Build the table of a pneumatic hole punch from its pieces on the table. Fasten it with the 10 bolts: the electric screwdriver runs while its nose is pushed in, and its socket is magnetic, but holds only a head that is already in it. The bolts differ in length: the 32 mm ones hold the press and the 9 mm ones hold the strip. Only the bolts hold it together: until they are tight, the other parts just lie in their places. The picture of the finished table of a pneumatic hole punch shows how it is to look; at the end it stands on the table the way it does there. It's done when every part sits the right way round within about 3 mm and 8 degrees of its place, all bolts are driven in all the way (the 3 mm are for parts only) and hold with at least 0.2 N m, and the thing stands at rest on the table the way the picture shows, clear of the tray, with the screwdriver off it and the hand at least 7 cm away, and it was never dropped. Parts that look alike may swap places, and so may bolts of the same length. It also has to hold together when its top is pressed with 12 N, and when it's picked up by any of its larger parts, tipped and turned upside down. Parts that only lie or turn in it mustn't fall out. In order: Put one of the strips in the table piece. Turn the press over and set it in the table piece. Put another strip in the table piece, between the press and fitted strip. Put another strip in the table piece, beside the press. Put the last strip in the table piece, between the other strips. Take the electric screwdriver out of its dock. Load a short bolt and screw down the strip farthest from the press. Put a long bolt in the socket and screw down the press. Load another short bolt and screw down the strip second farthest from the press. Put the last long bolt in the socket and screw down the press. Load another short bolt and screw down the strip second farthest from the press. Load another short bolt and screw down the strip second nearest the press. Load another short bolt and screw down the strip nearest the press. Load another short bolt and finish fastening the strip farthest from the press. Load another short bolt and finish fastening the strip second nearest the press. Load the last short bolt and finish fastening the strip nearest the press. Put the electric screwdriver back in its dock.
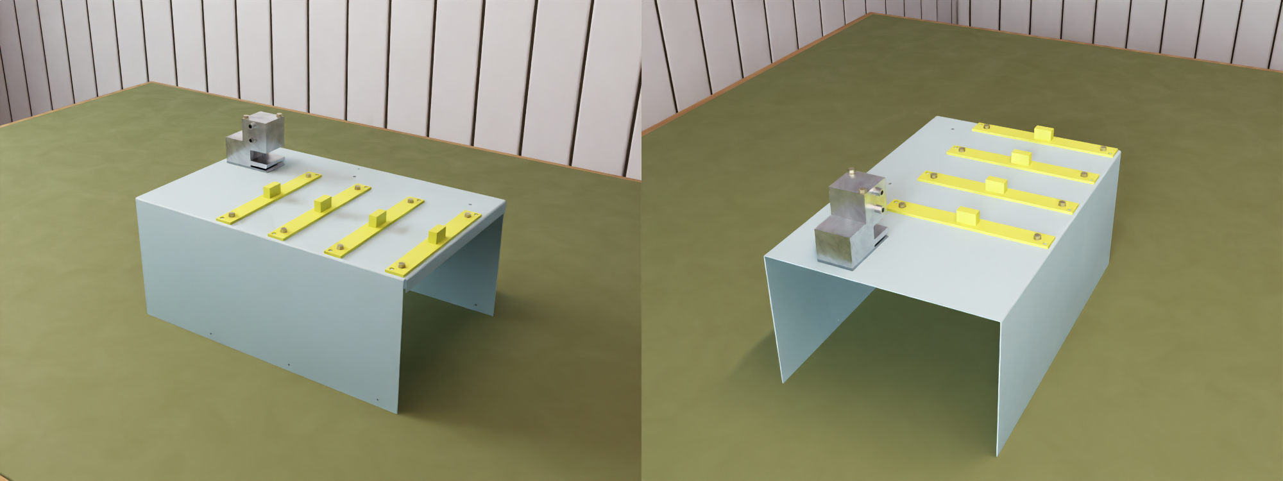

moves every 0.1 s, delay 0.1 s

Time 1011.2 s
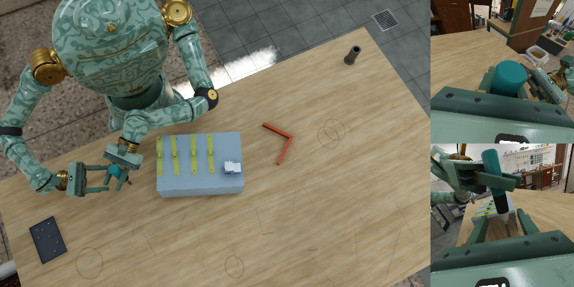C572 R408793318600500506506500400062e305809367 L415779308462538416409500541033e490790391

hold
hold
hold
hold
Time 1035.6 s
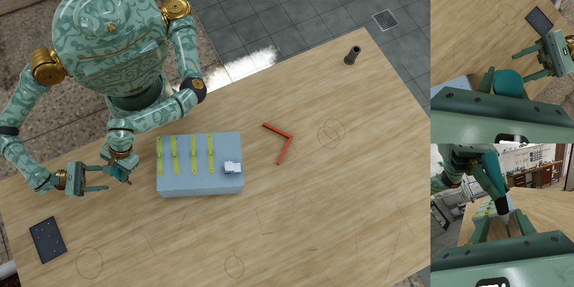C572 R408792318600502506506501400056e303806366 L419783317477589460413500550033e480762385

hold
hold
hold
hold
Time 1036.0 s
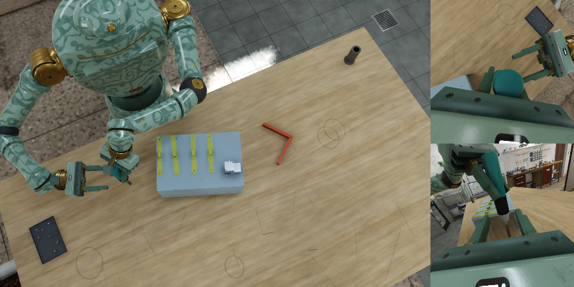C572 R408792318600502506506501400056e303806366 L419783317477589460413500550033e480762385

hold
hold
hold
hold
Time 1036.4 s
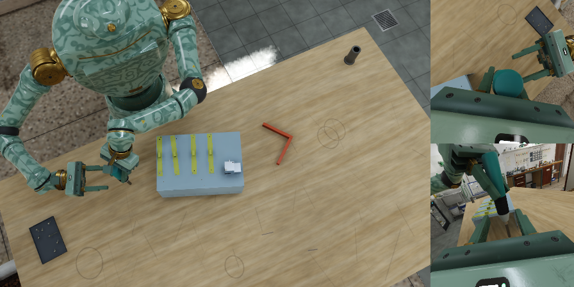C572 R408792318600502506506501400056e303806366 L419783317477589460413500550033e480762385

hold
hold
hold
hold
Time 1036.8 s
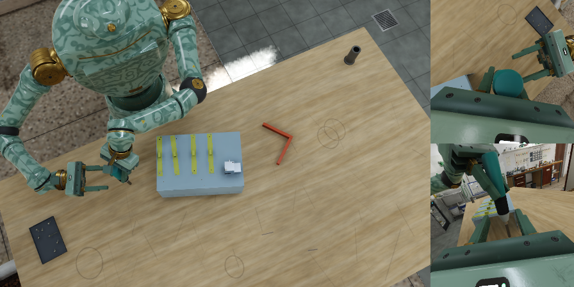C572 R408792318600502506506501400056e303806366 L419783317477589460413500550033e480762385

hold
hold
hold
hold
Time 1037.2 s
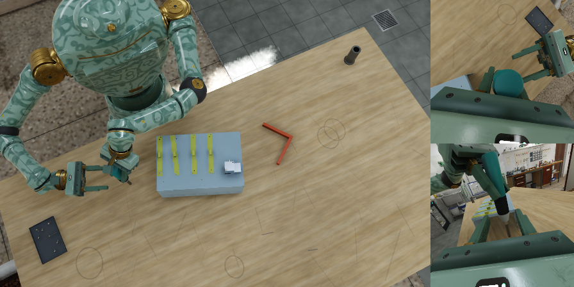C572 R408792318600502506506501400056e303806366 L419783317477589460413500550033e480762385

hold
hold
hold
hold
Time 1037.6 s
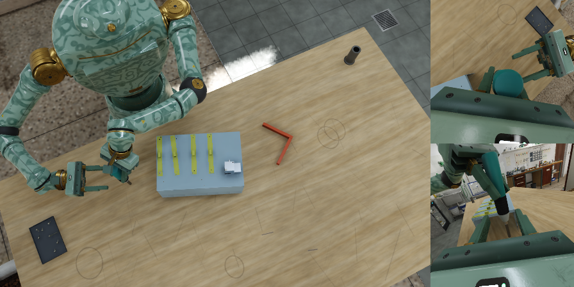C572 R408792318600502506506501400056e303806366 L419783317477589460413500550033e480762385

hold
hold
hold
hold
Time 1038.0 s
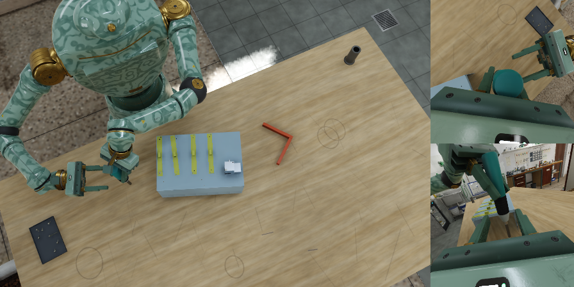C572 R408792318600502506506501400056e303806366 L419783317477589460413500550033e480762385

hold
hold
hold
hold
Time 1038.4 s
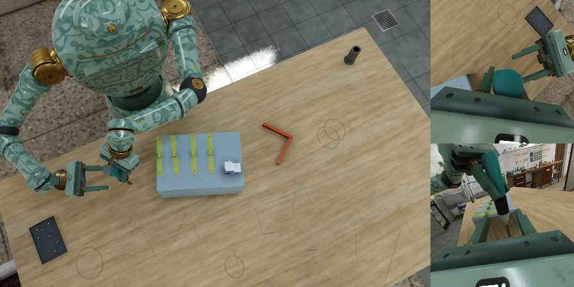C572 R408792318600502506506501400056e303806366 L419783317477589460413500550033e480762385

hold
hold
hold
hold
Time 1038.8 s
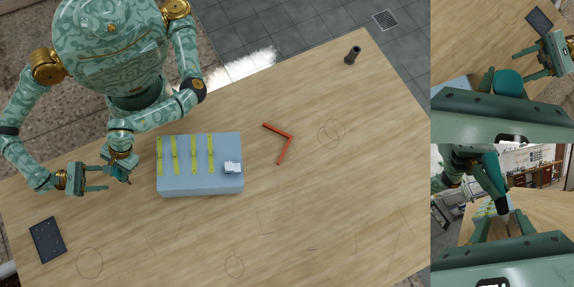C572 R408792318600502506506501400056e303806366 L419783317477589460413500550033e480762385

hold
hold
hold
hold
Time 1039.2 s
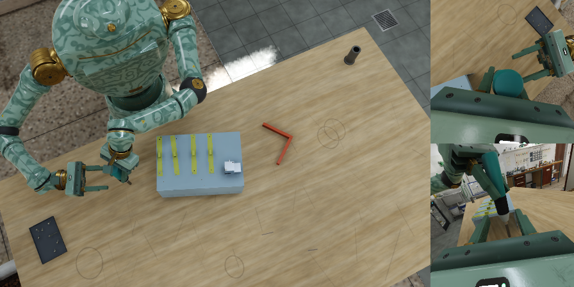C572 R408792318600502506506501400056e303806366 L419783317477589460413500550033e480762385

hold
hold
hold
hold
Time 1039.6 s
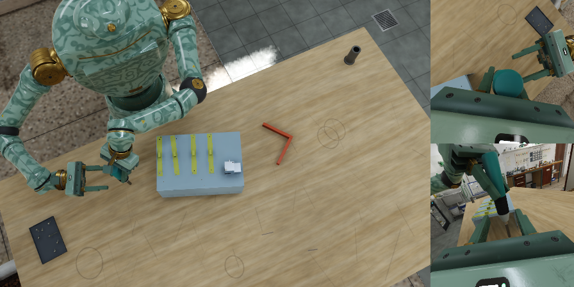C572 R408792318600502506506501400056e303806366 L419783317477589460413500550033e480762385

L500497501
L500496501
L500495501
L500495502
